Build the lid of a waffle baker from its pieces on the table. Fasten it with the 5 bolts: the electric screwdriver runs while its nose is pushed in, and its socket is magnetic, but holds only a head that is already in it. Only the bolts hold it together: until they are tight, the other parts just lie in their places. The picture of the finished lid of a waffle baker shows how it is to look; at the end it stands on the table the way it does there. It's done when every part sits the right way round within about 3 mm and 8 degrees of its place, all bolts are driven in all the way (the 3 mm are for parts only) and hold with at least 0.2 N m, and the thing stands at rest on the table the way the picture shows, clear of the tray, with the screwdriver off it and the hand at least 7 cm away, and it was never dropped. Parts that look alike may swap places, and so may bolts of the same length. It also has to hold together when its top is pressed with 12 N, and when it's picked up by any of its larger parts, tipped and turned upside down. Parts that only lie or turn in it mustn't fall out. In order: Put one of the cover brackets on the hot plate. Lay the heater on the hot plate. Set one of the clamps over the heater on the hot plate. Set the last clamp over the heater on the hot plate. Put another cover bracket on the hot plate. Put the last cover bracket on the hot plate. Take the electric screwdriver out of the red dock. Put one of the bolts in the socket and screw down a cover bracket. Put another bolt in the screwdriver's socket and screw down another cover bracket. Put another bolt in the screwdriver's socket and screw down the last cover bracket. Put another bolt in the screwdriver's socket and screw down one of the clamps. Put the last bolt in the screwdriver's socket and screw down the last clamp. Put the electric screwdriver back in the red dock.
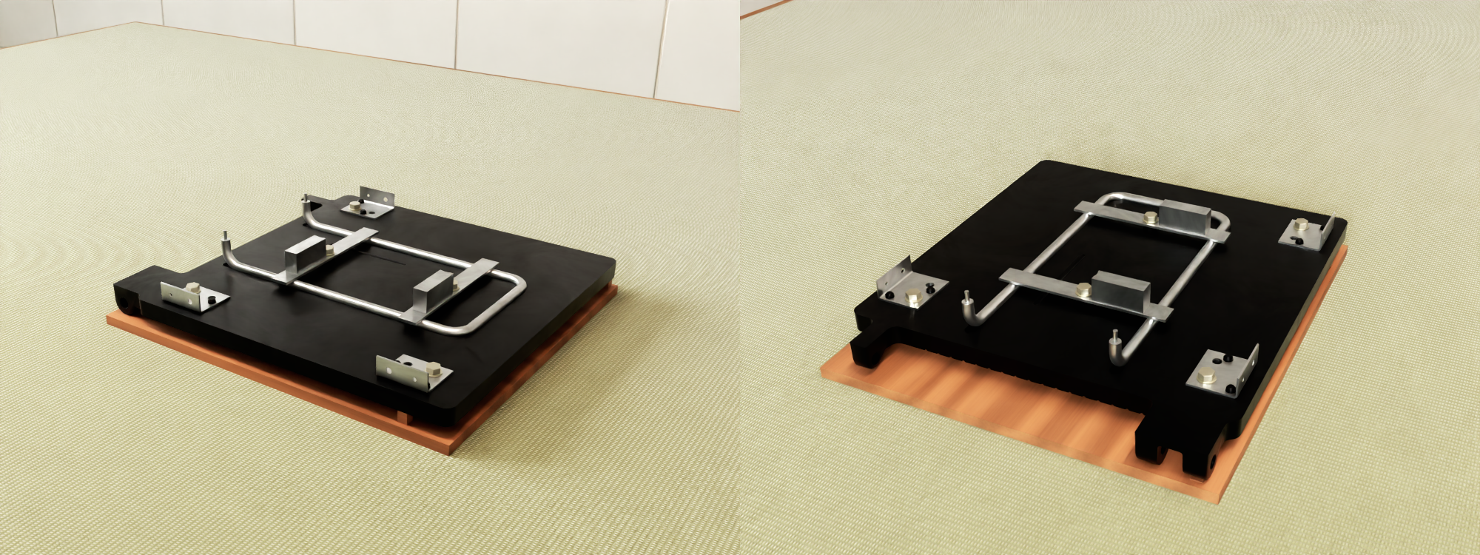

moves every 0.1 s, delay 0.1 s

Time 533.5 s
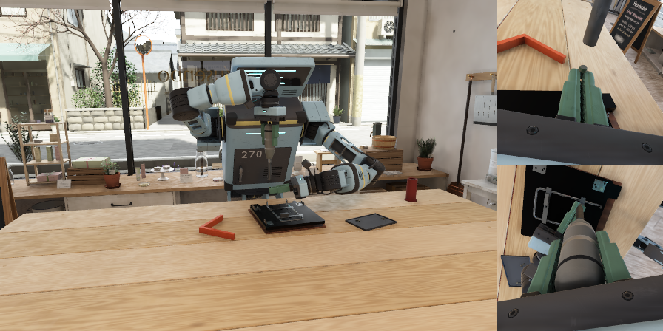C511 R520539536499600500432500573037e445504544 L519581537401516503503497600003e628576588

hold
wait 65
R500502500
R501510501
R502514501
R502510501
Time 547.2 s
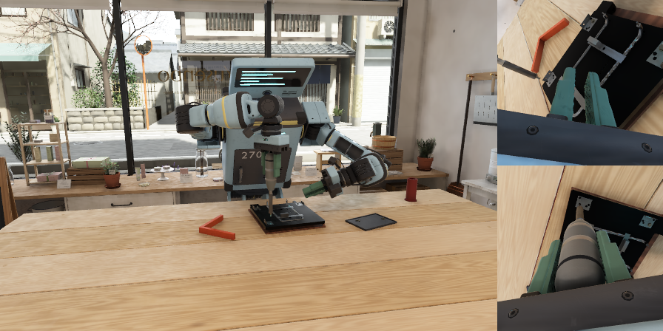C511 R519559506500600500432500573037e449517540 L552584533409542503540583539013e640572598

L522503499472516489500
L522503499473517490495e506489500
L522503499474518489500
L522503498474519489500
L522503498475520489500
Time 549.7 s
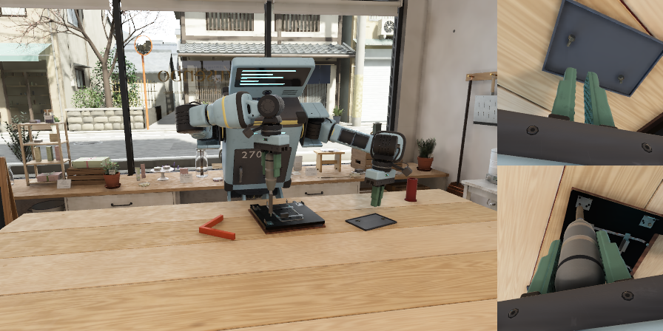C511 R519559506500600499432500573037e449517540 L614594527494600500415495447011e647554597

L508502499500512495500
hold
hold
hold
hold
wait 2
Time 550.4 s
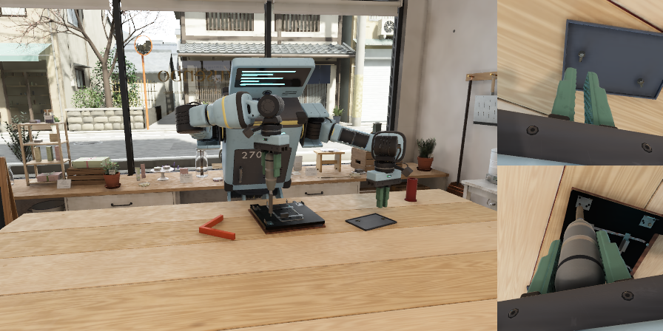C511 R519559506500600500432500573037e449517540 L618595526501600500407501464011e648553597

hold
hold
hold
hold
hold
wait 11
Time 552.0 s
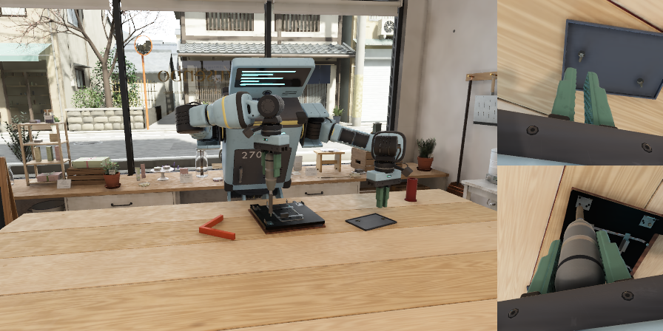C511 R519559506500600500432500573037e449517540 L618595526501600500407501464011e648553597

hold
hold
hold
hold
hold
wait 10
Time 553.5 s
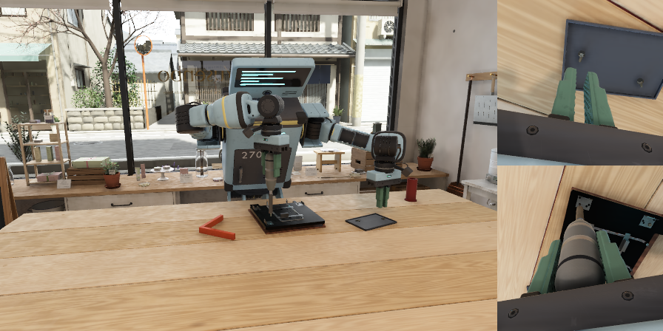C511 R519559506500600500432500573037e449517540 L618595526501600500407501464011e648553597

hold
hold
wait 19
R500501500 L500503500
R500507500 L501510500
R500512500 L501516501500499500500
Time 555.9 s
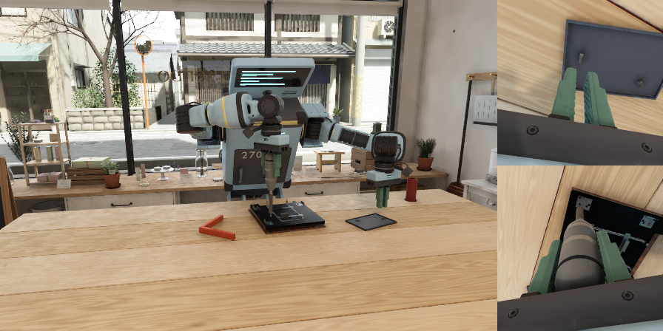C511 R519559506500600499432500573037e449517539 L618595526501600500407501464011e648553597

R500511500 L500518501
R500508501 L500516500499499500500
R500505501 L500512500
R500504500 L499509501
R500503500 L499507501
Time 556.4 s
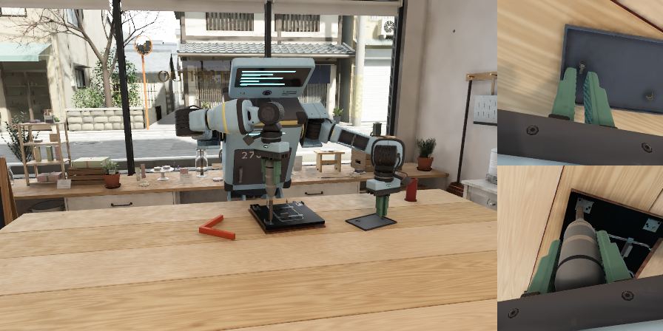C511 R519565506500600500432500573037e449520539 L618604527501600499407501463011e647556598

R500503500 L500506500
hold
hold
L499500500500500500489
hold
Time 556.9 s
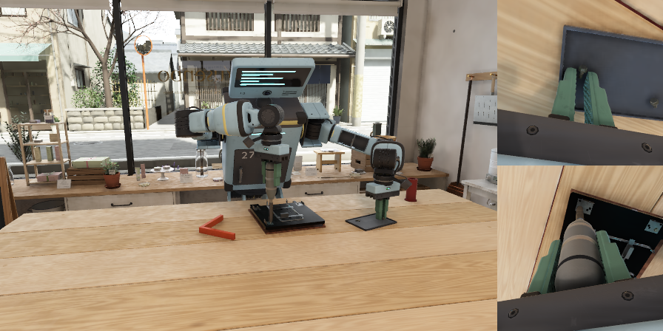C511 R519567506500600500432500573037e449521539 L618606527501600499407501463011e647557598

hold
hold
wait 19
R500500500
R500501500
R500502500
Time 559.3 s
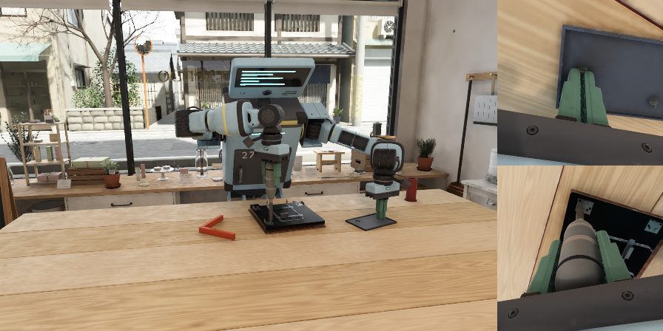C511 R519567506500600499432500573037e449521539 L618606527501600499407501463003e647557598

R500502500
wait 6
R500501500
R500502500
R500503500
R500504500
hold
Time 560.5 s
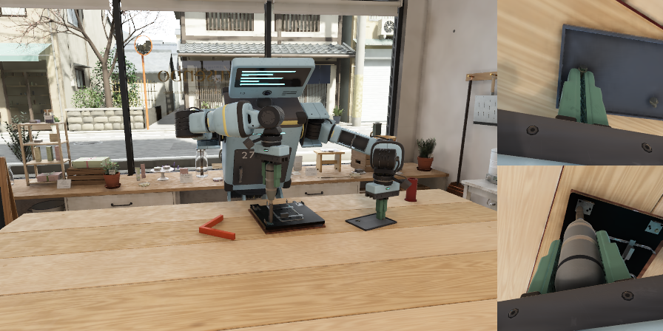C511 R519568506499600499432500573037e449521539 L618606527501600499407501463003e647557598

hold
hold
hold
hold
hold
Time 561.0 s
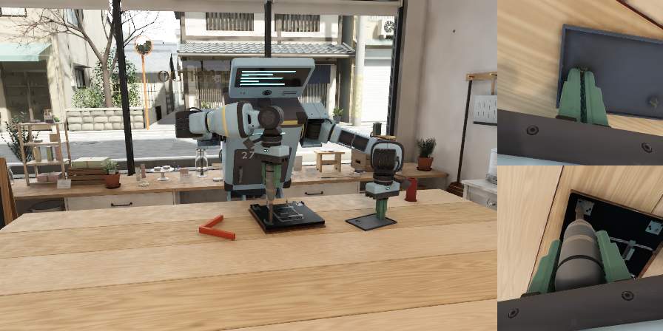C511 R519568506499600499432500573037e449521539 L618606527501600499407501463003e647557598

R499504500
L501494500
L501484500
R500503500 L497475500501496501500
L493471500501489503500
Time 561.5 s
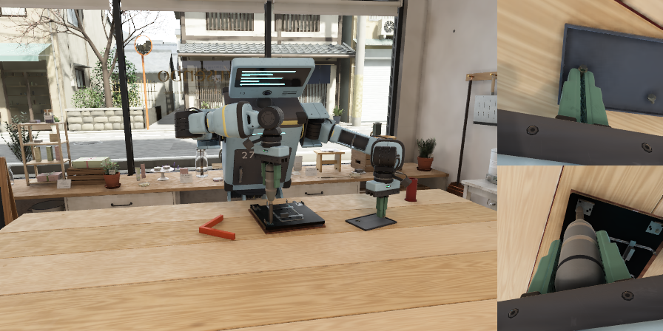C511 R519568506500600499432500573037e448521539 L618602527501600499407501462003e648555597

R500504499 L488476500501481506500
L484486501502474509500
R500504500 L481493502503470510500e500501500
L481495501504469510500
L481495501506469509500
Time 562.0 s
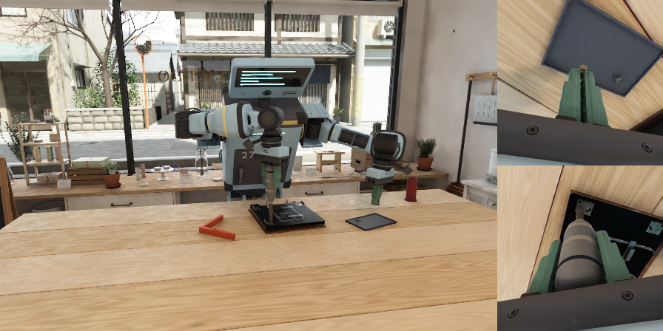C511 R519568506500600499432500573037e449522539 L610592528487599500433491426003e647555597

L481496502507469509500
L481495502508469510500
R500504500 L481495502509469510500
L480495501510470510500
L480495502511471509500
